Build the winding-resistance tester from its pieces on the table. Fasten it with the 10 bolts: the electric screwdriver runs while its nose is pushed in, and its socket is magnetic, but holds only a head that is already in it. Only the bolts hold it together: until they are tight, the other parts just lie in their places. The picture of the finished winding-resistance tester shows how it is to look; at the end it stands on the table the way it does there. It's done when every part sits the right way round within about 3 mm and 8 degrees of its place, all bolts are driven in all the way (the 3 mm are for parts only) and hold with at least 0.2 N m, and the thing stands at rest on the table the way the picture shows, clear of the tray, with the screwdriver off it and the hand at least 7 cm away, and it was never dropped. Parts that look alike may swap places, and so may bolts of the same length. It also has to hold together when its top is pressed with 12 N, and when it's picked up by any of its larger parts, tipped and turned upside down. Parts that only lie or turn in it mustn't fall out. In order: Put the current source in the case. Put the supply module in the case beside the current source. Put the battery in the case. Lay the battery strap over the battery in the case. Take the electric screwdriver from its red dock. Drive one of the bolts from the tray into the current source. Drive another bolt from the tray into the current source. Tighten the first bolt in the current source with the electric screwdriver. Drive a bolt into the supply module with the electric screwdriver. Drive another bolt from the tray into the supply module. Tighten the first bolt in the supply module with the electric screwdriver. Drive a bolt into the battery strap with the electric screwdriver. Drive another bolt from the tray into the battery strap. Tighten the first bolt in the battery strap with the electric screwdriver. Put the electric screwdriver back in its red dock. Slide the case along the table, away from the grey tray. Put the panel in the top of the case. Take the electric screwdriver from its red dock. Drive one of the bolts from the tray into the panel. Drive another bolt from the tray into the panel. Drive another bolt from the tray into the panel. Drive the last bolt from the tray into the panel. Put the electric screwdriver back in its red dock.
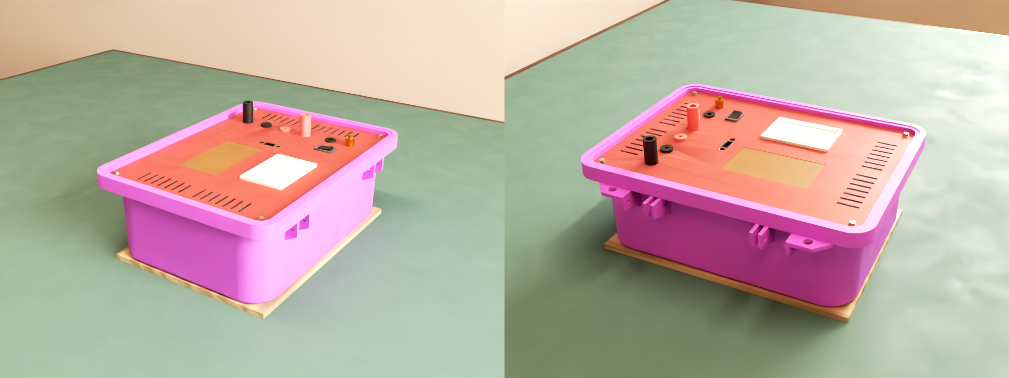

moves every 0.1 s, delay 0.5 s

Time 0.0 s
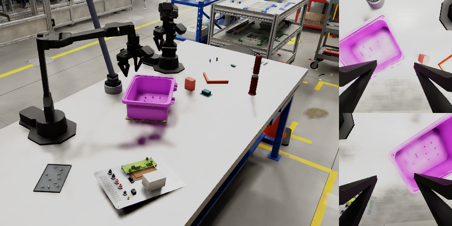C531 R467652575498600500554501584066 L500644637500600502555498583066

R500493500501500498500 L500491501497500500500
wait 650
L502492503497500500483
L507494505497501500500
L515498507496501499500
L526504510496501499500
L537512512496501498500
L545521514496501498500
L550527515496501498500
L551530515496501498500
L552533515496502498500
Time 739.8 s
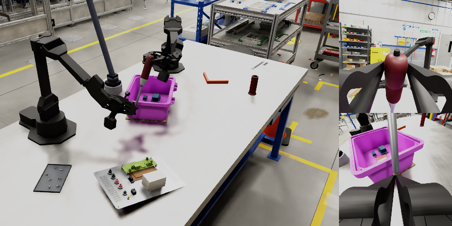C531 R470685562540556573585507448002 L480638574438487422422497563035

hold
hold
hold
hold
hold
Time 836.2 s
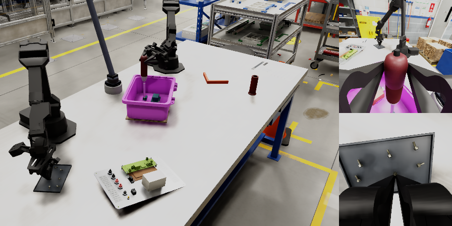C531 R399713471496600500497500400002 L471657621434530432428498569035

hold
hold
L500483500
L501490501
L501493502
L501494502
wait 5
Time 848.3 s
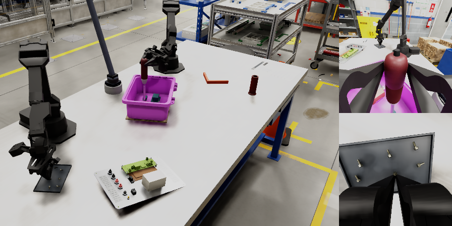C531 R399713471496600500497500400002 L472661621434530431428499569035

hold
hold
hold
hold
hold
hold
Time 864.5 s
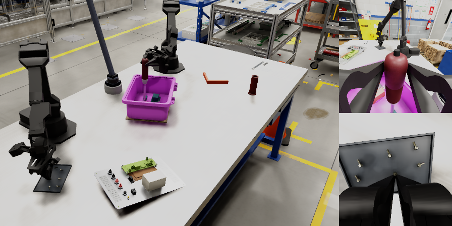C531 R399713471496600500497500400002 L472661623433527430428499569035

hold
hold
hold
hold
hold
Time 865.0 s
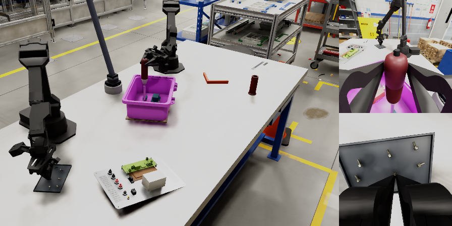C531 R399713471496600500497500400002 L472661622434529431427499569035

hold
hold
hold
hold
hold
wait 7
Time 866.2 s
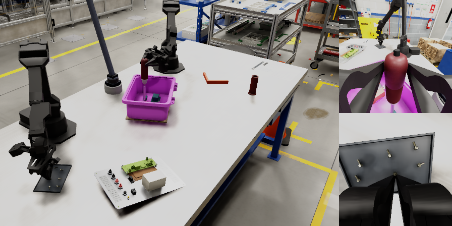C531 R399713471496600500497499400002 L472661622434529431427499569035

hold
hold
hold
hold
hold
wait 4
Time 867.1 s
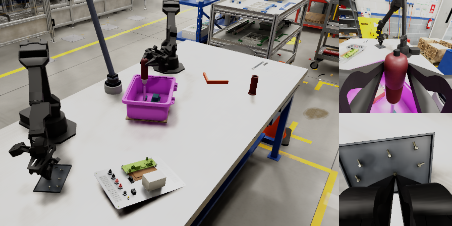C531 R399713471496600500497499400002 L472661622434529431427499569035

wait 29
R502499497 L497488498
R502493495498500499500 L498480498495501501500
R504486493497499498500 L498471499493500501500
R511481497497498497500 L498467499493500502500
R520477503499495495500 L498464498492500502500
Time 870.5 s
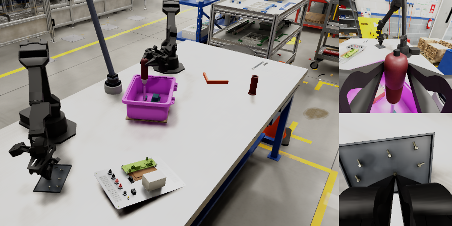C531 R399713471496600500497499400002 L472661621434529431427499569035

R532477515501492492500 L498460498
R543480527505488489500 L498454498
R550483537506486486500 L498445499492499502500
R553485545508484484500 L499438500
R554486548508483483500 L500432501
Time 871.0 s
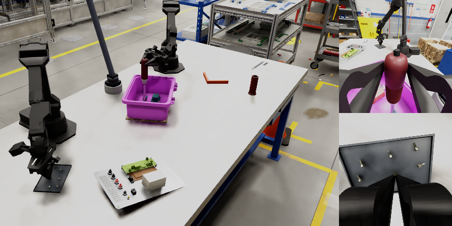C531 R400712471497600500498500400002 L472661621434529431428499569035

R554485550508483483500 L500424500
R553484552508483483500 L502418498491499501500
R552483554509483483500 L504417493490498501500
R550483555509482482500 L507426482489498503500
R549485555509482482500 L509438469488498505500
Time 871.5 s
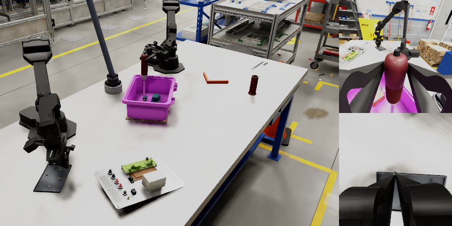C531 R416707483511599510515508401002 L472654621434528430427498568035

R546488557509483483500 L511452455486499507500
R543490559510483484500 L513467445486498510500
R540490562511483485500 L513473441485498511500
R537490563511483485500 L513477440484497512500
R533489564511483485500 L513483441484497512500
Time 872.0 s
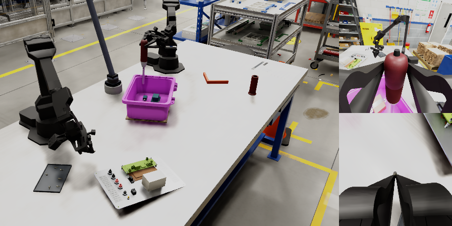C531 R437703502528592526541513410002 L473633618435524428426500567035

R531488566511484485500 L513488444484497511500
R529487567512484486500 L513493449486497511500
R528486568512485486500 L513494456487497510500
R526484565511485487500 L511492467489497508500
R525481559509487487500 L509488478490498506500
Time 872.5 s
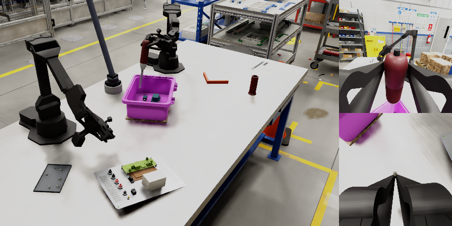C531 R453700524538581545563513424002 L475629596434506425425500566035

R521478549507490488500 L507482489
R519475537505493489500
R515477523
R511480513502498495500 L503471502
R508483506 L501468504
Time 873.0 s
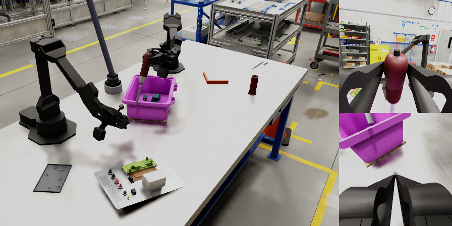C531 R465696549540566564580509441002 L478637577438491422422498563035

L500465506493500501500
L499465506
hold
hold
hold
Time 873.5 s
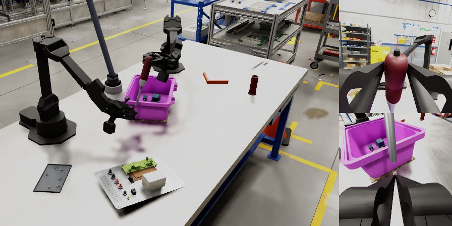C531 R470692561540559571585506448002 L479639574438489422422498562035

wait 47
R504489502
R505486503 L499469506494500501500
R506483504 L498472505495500501500
R507481505 L498475505
R507480505 L497478505496501501500
hold
hold
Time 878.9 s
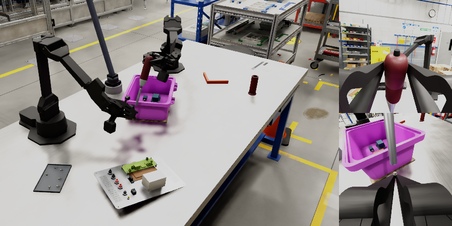C531 R470691561540558571585506448002 L479638574438489422422498562035

hold
hold
hold
hold
hold
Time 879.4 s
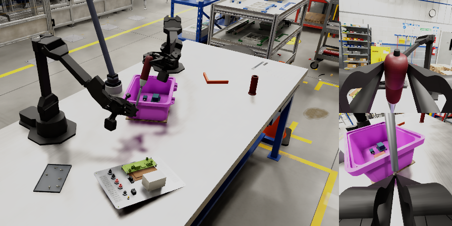C531 R471688562540558571585506448002 L479638574438489422422498562035

hold
R505489501
R506490500
R506491500
hold
hold
R505492500
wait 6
R505491500
R506489501
R506488501
R505487502
R505485502
R505483503
R506481503
R507480503
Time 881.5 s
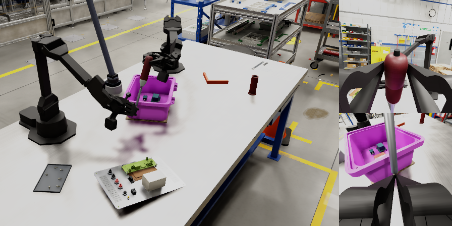C531 R471688562540558571585505448002 L479639574438489422422498562035

R507478503
R507477503
hold
hold
hold
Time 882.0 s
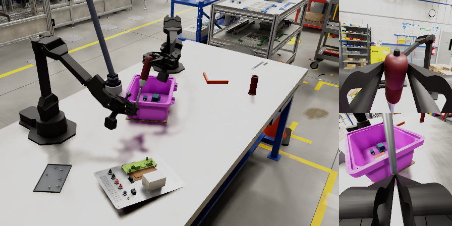C531 R471687562539559571585507447002 L479639574438489422422498562035

hold
hold
hold
hold
hold
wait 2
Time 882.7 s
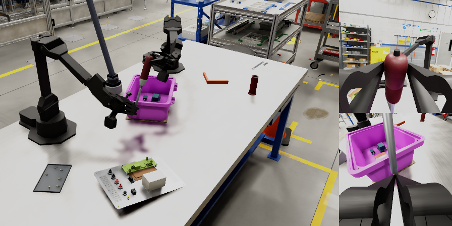C531 R471687562538560570585507448002 L479638574438488422422498562035

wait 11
R507481503
R506486502
R504490501
R502495500
R501498499
R501498499
R501498499
hold
hold
hold
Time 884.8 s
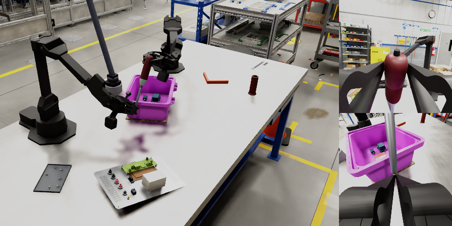C531 R471687562539559571586505449002 L479638574438488422422498562035

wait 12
R504497499
R506497499
hold
hold
hold
hold
hold
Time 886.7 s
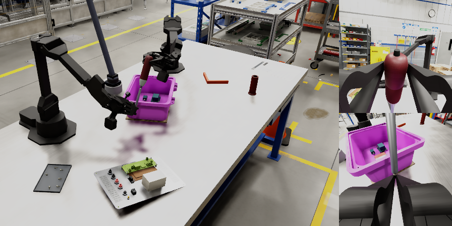C531 R471687562540558571586504448002 L479638574438489422422498563035

hold
hold
hold
R505493499
R505491499
R505489500
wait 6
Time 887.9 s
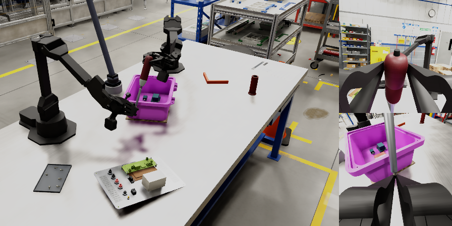C531 R471688562540558571585505448002 L479639574438489422422498563035

hold
hold
hold
R504489499
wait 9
R505489500
R505488501
R505487502
R505486503
R505485503 L498476504
R505483503
R506481503
R507479504
R507477504
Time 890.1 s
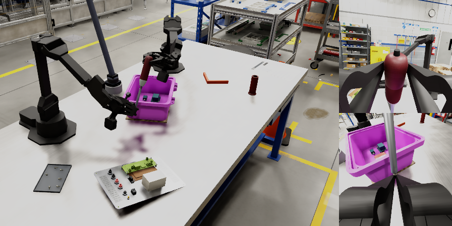C531 R471688562539558571585506448002 L479639574438489422422498563035

R507476505
R507476505
hold
hold
hold
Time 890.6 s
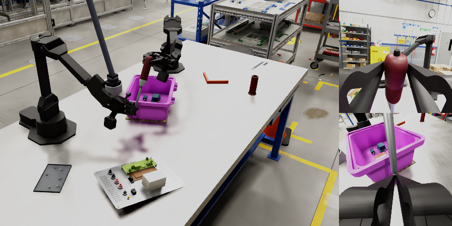C531 R470687562539559570585507447002 L479639574438489422422497563035

hold
hold
hold
hold
hold
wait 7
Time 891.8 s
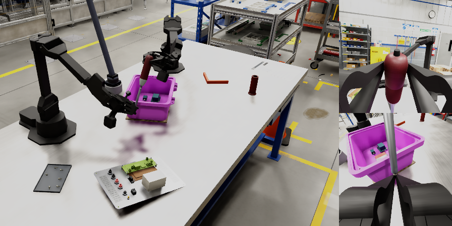C531 R470686562539560570585507447002 L479638574438488422422497563035

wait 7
R507478506
R507477506
R508476506
R508476506
R508476506
R508476506
hold
hold
hold
hold
hold
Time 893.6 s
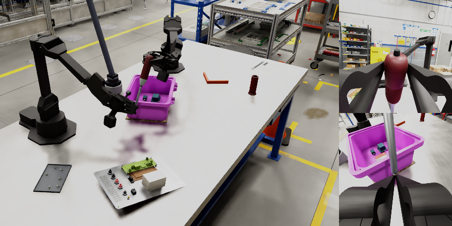C531 R470686562538560570585508447002 L479638574438488422422497562035

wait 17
R507478507
hold
R507477508
hold
hold
hold
hold
hold
hold
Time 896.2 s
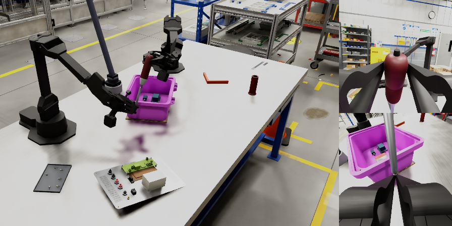C531 R471685562539560570585507447002 L479637574438488422422497562035

hold
hold
hold
hold
hold
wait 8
